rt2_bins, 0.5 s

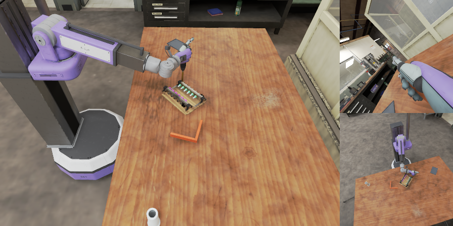R 701 64 982, -13 99 -9, 99 14 1, 0, tips 65 95 80, 22 31 63, 5 28 63, -11 29 67, -27 37 72. Base. Camera 653 -1021 1655, -1 66 -75, 100 2 0

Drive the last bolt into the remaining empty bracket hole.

0 128 128 128 128 128 128 255 128 128 128 128 128 128 128 128 128 128 128 128 128 128 128 128 128 128
